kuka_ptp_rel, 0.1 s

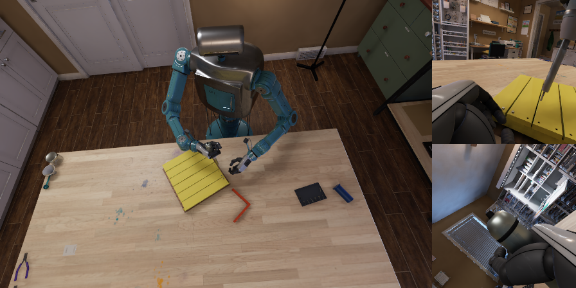R joints 61 4 -56 74 135 -41 7, 467 178 278, -66 74 15, 75 65 9, 0, tips 35 63 103, 20 37 69, 6 36 68. L joints -1 36 0 120 53 -41 39, 484 221 65, 24 -73 -64, -97 -21 -12, 3, tips 18 -34 106, 18 -60 108, 6 -43 74. Torso joints 235. Base. Camera 850 386 1157, -38 -25 -89, -44 90 -6

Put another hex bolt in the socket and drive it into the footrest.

R: PTP_REL {A1 1.99, A2 -0.62, A3 -2.28, A4 -1.00, A5 -1.88, A6 2.61, A7 2.88}
L: PTP_REL {A1 0.06, A2 0.02, A3 -0.02, A4 -0.13, A5 0.10, A6 0.04, A7 -0.09}
